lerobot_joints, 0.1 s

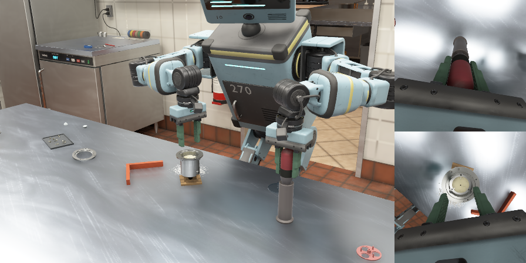R joints 116 12 -83 89 -94 97 3, 505 -2 144, 0 0 -100, 96 -28 0, 50. L joints 118 57 -83 93 89 -95 35, 543 363 149, 0 0 -100, 0 -100 0, 36. Torso joints 367. Base. Camera 1468 798 630, -74 -58 -34, -61 79 -3
{"right_j1.pos": 116.1, "right_j2.pos": 11.8, "right_j3.pos": -82.5, "right_j4.pos": 88.5, "right_j5.pos": -94.0, "right_j6.pos": 96.6, "right_j7.pos": 2.7, "right_grip.pos": 46, "left_j1.pos": 117.5, "left_j2.pos": 57.3, "left_j3.pos": -83.2, "left_j4.pos": 92.9, "left_j5.pos": 88.9, "left_j6.pos": -95.0, "left_j7.pos": 35.5, "left_grip.pos": 32, "t1.pos": 366.7, "forward.pos": 0.0, "left.pos": 0.0, "turn_left.pos": 0.0}

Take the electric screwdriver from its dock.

{"right_j1.pos": 116.3, "right_j2.pos": 11.9, "right_j3.pos": -82.4, "right_j4.pos": 88.7, "right_j5.pos": -93.9, "right_j6.pos": 96.7, "right_j7.pos": 2.8, "right_grip.pos": 46, "left_j1.pos": 120.7, "left_j2.pos": 57.2, "left_j3.pos": -84.4, "left_j4.pos": 92.6, "left_j5.pos": 90.6, "left_j6.pos": -96.3, "left_j7.pos": 35.4, "left_grip.pos": 23, "t1.pos": 365.8, "forward.pos": 0.0, "left.pos": 0.2, "turn_left.pos": 0.0}
